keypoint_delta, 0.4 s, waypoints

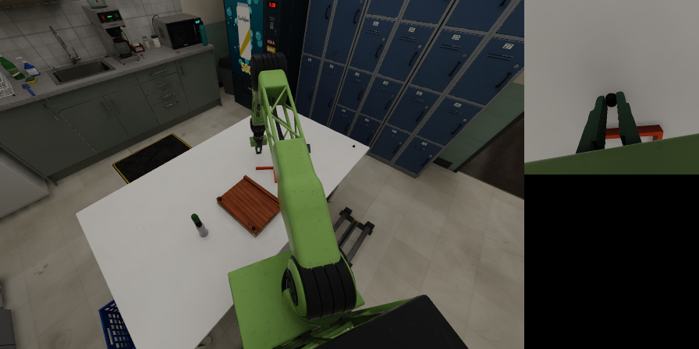R -24 922 975, 0 100 0, 98 0 21, 17. Base. Head -19 50. Camera 964, 0 76 65, 100 0 0

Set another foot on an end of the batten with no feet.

R502501501502500500494500498 B490520524 E501500
